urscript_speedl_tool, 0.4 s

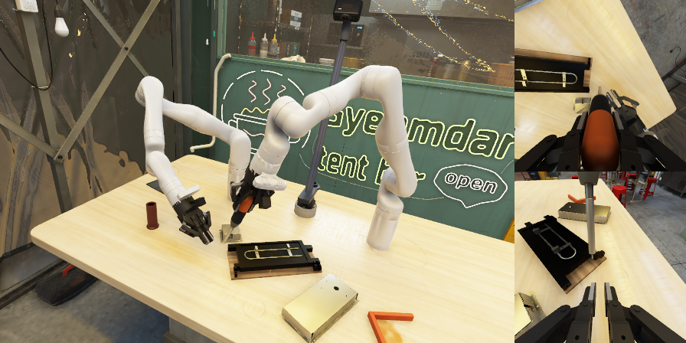R -122 628 815, 64 61 -46, -58 0 -81, 12. L -1 452 746, -30 93 21, -91 -22 -35, 35. Camera 1484, 3 42 91, 100 -8 0

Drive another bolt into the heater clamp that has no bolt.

speedl(in_tool([-0.107, -0.075, -0.143, 0.02, -0.29, -0.19]), a=5) # right
rq_move(219) # right
speedl(in_tool([-0.036, -0.201, -0.023, 0.23, 0.32, 0.06]), a=5) # left
rq_move(179) # left
